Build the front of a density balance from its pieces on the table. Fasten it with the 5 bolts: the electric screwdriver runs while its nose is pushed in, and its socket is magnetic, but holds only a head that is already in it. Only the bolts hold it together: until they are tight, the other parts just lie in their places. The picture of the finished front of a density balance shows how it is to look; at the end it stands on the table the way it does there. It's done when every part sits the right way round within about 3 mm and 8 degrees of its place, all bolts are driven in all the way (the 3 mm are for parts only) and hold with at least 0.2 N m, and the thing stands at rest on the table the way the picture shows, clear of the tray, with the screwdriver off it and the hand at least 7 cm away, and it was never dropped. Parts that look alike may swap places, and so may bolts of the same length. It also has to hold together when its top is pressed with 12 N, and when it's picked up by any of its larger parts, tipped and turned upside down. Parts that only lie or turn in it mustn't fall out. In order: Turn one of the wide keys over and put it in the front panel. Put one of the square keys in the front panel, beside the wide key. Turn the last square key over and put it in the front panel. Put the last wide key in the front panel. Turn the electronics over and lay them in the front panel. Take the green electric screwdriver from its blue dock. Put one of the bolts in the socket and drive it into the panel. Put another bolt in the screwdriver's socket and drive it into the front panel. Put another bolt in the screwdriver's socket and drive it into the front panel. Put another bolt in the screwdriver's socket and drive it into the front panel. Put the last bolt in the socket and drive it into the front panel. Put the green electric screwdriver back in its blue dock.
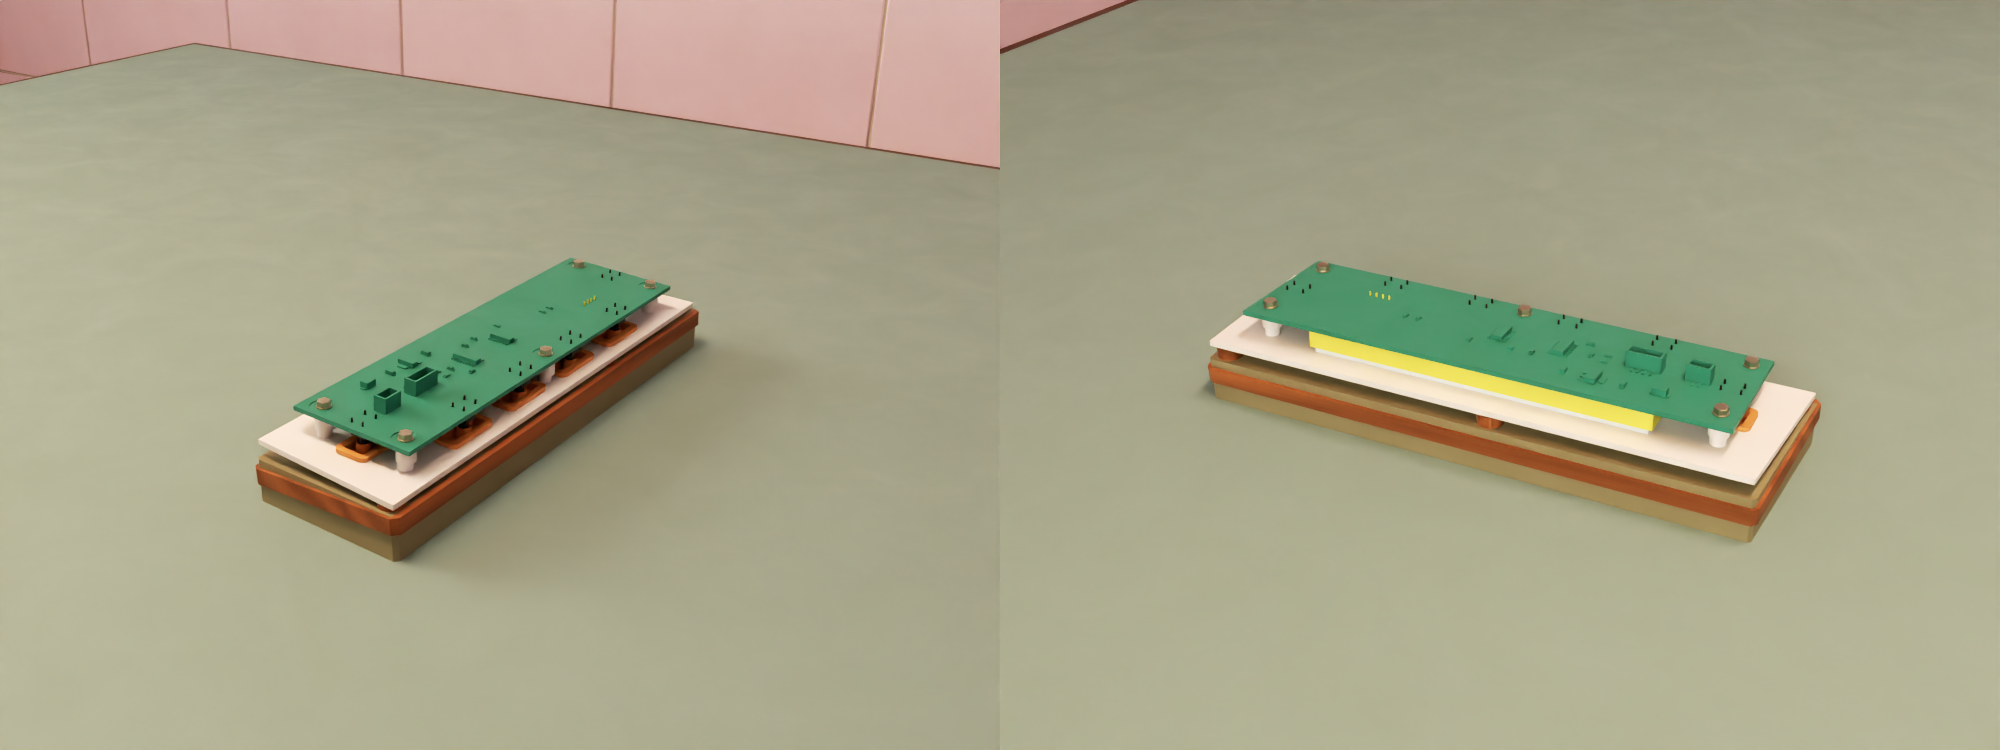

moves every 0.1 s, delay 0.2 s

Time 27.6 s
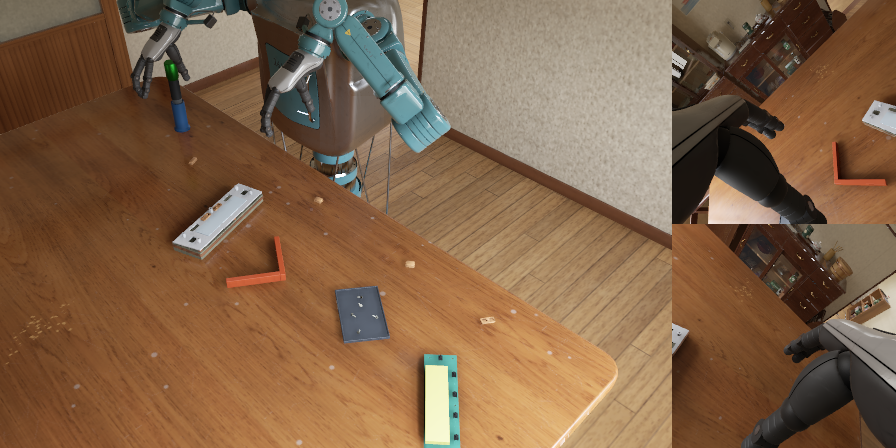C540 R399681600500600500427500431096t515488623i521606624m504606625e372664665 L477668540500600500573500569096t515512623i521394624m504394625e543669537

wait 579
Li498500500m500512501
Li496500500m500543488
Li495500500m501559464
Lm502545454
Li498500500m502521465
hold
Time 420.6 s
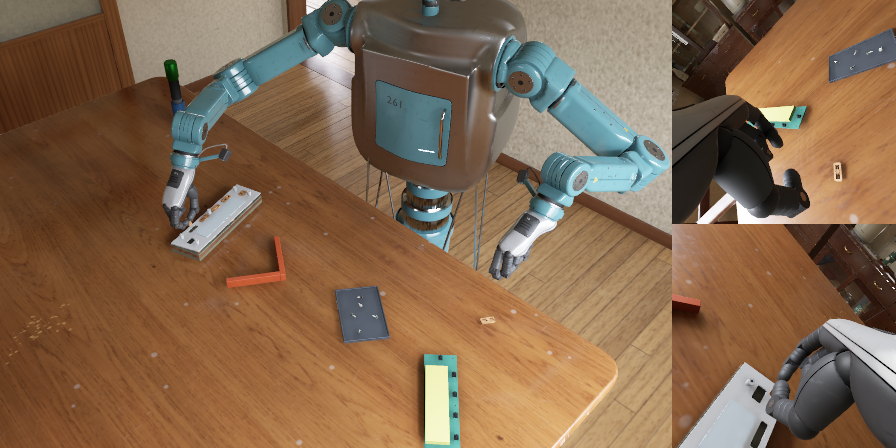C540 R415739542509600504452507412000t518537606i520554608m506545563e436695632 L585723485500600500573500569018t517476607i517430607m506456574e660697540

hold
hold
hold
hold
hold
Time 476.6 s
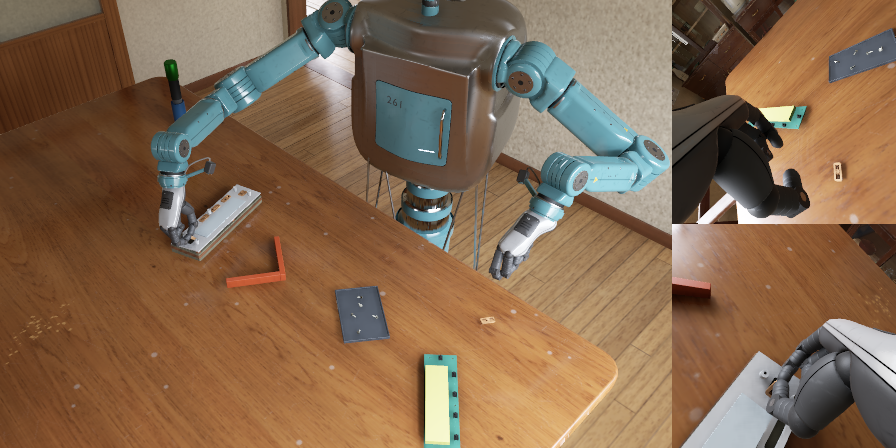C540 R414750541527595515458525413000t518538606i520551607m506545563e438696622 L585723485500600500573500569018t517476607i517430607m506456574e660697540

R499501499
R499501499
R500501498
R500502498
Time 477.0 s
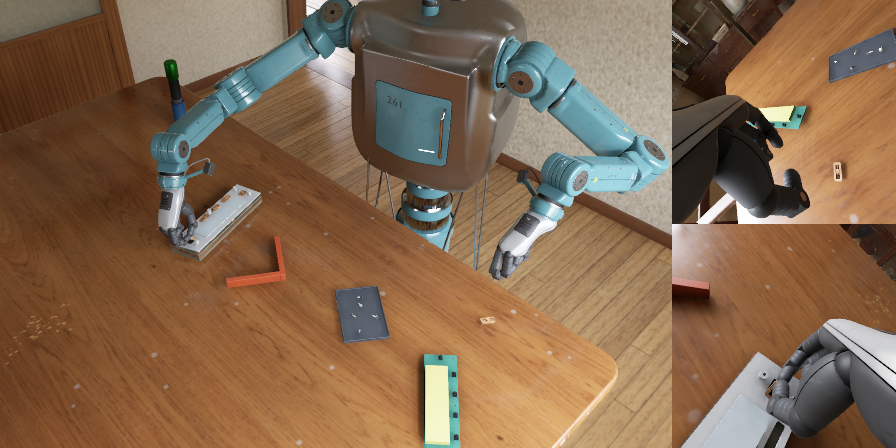C540 R414750541527595515458526413000t518538606i519551607m506545563e438696621 L585723485500600500573500569018t517476607i517430607m506456574e660697540

R499502499
R499502500
R500502500
R500502499
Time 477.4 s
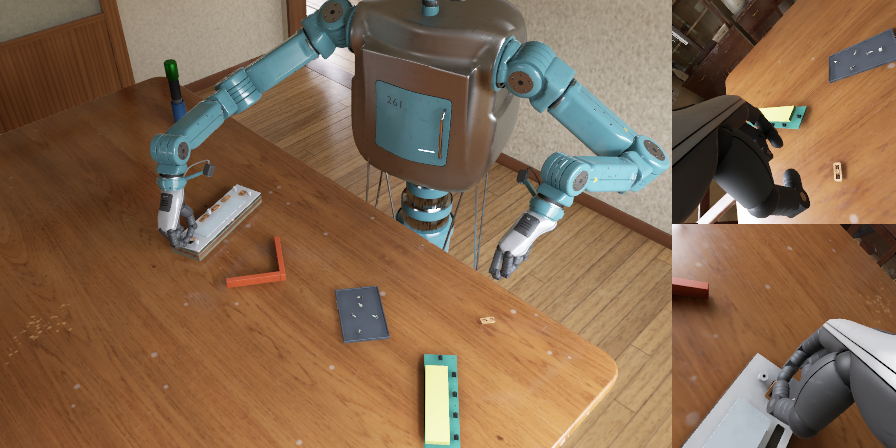C540 R414750540527595515458526413000t518538606i519551607m506545563e439696620 L585723485500600500573500569018t517476607i517430607m506456574e660697540

hold
hold
hold
Ri501496497
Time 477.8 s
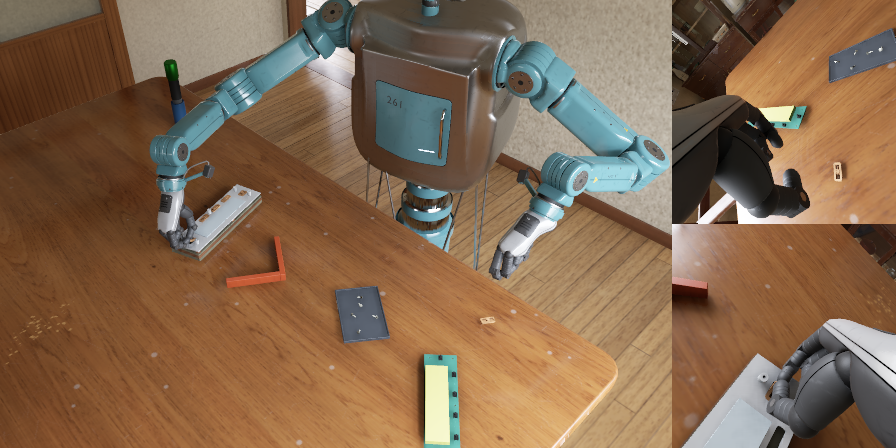C540 R414751540527595515458526413000t518538606i519551608m506545563e439696620 L585723485500600500573500569018t517476607i517430607m506456574e660697540

hold
hold
hold
hold
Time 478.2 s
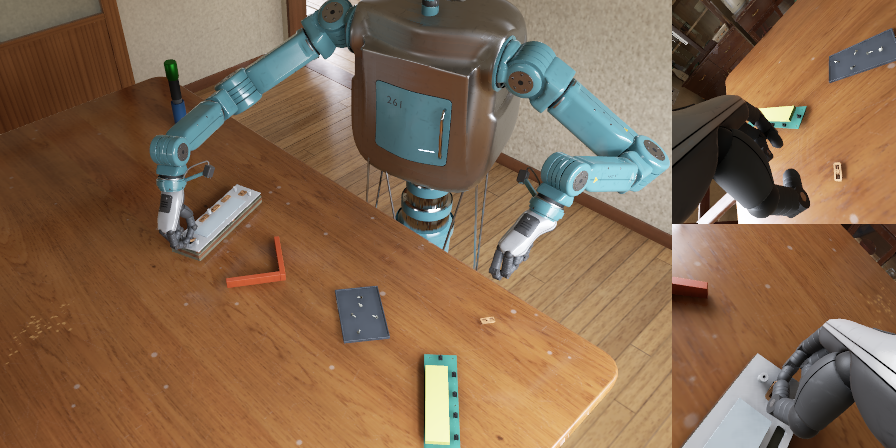C540 R414751540527595515458526413000t518538606i519551607m506545563e439696620 L585723485500600500573500569018t517476607i517430607m506456574e660697540

hold
hold
hold
hold
hold
hold
hold
hold
hold
Rt500503499
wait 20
Ri501495496
hold
hold
hold
hold
hold
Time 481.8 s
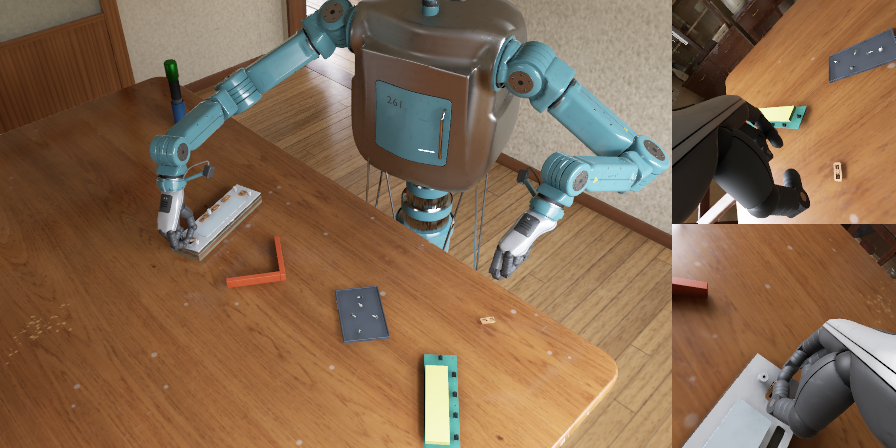C540 R414751540527595515458526413000t518538606i519551607m506545563e439696620 L585723485500600500573500569018t517476607i517430607m506456574e660697540

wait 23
R500501499
hold
R500502499
hold
hold
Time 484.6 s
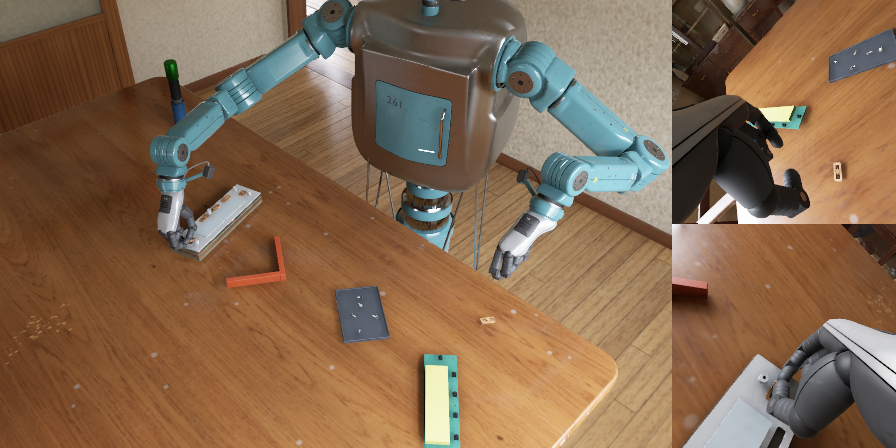C540 R414751540527595515458526413000t518538606i519551607m506545563e439696620 L585723485500600500573500569018t517476607i517430607m506456574e660697540

R499501500
R499502500
hold
hold
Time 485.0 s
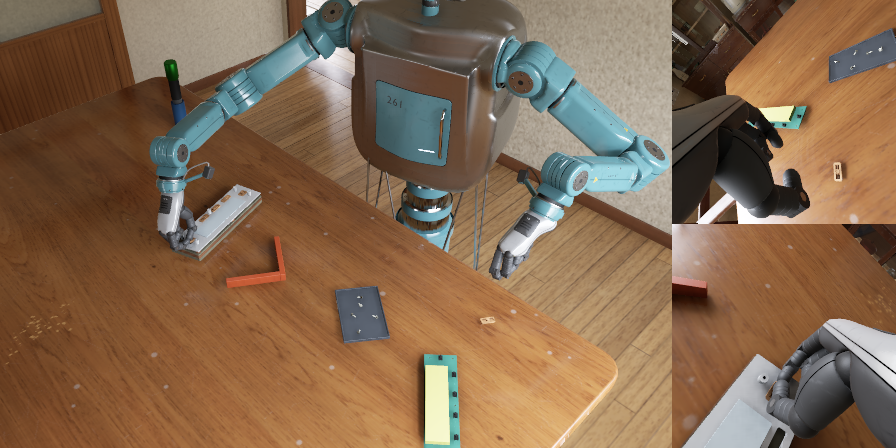C540 R413752540527595515458526413000t518538606i519551607m506545563e439696619 L585723485500600500573500569018t517476607i517430607m506456574e660697540

R500500500
hold
hold
hold
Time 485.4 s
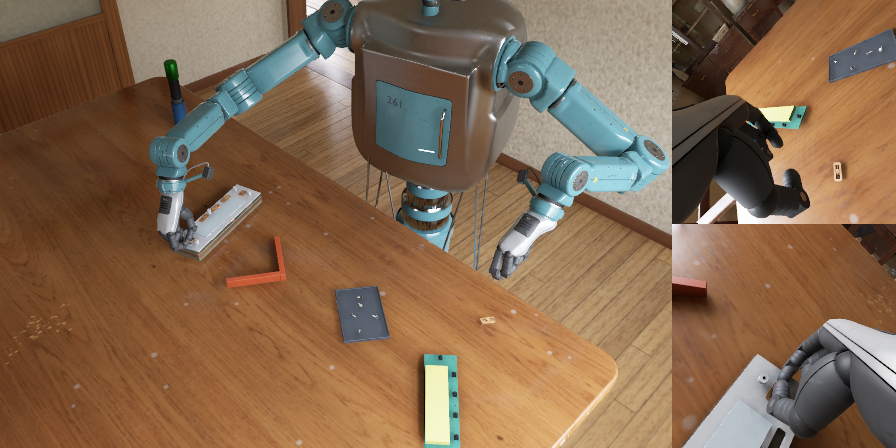C540 R413752540527595515458526413000t518538606i519551607m506545563e439696619 L585723485500600500573500569018t517476607i517430607m506456574e660697540

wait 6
Rt500502500i501496497
Rt500501500i500498499
Rt500499500i500501500
hold
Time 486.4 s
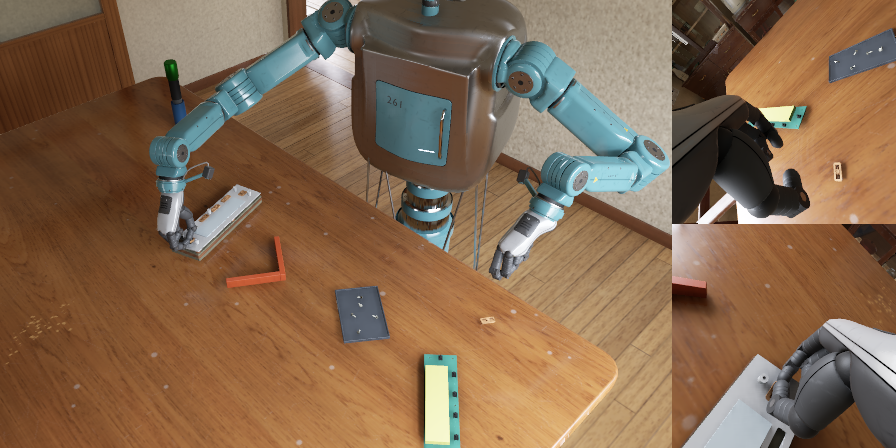C540 R413752540527595515458526413000t518538606i519551607m506545563e439696619 L585723485500600500573500569018t517476607i517430607m506456574e660697540

Rt500498500i500502500
Rt500497500i500503500
Rt500494501i499505500m500500501
Rt500492501i499510500m500499505
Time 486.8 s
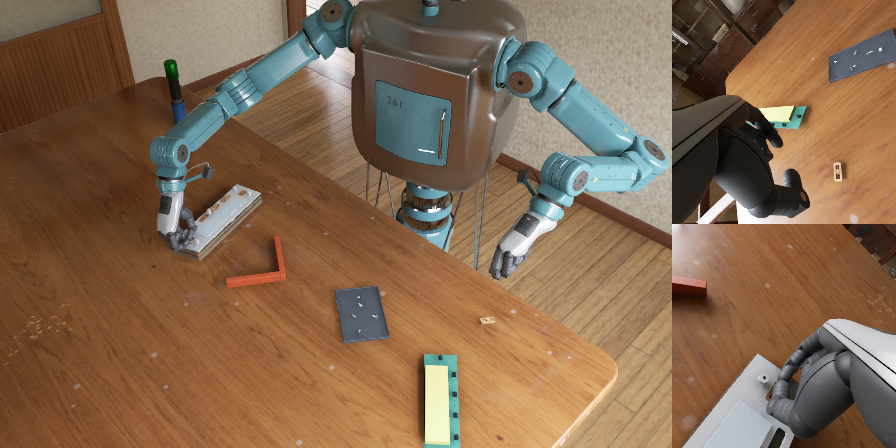C540 R413752540527595515458526413000t518538606i519552607m506545563e439696619 L585723485500600500573500569018t517476607i517430607m506456574e660697540

Rt500495500m500498507
Rt500498499i499506500m500499504
Rm500500506
Rt500501500m500500505
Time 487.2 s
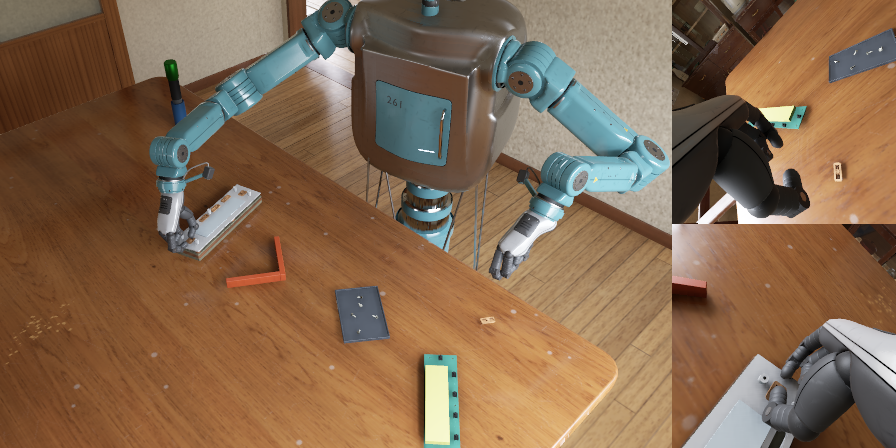C540 R413752540527595515458526413007t518530607i518561607m506544567e439696619 L585723485500600500573500569018t517476607i517430607m506456574e660697540

Rm500500502
Rm500500502
hold
Rm500500502
